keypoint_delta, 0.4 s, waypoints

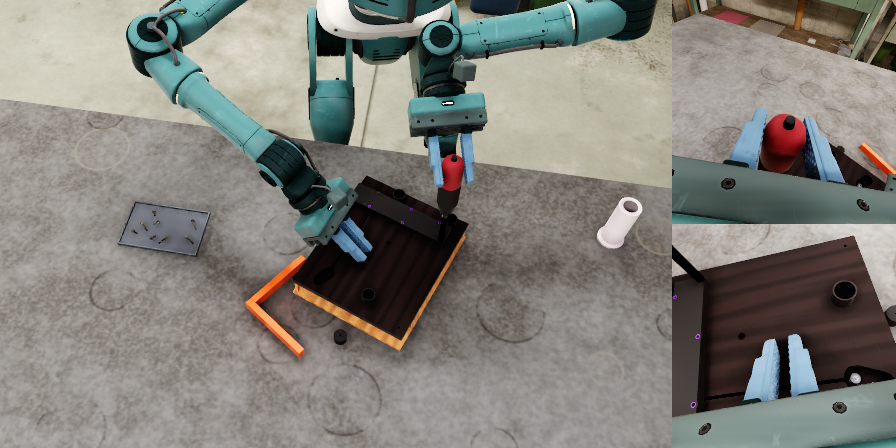R 47 1004 592, 62 70 -35, -48 -1 -88, 11. L 178 814 606, 9 39 -92, -100 7 -6, 34. Base. Camera 1830, 0 84 54, 100 0 0

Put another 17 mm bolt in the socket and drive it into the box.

R500522499493509504492509504 L493501506524501502476503498 B500500500
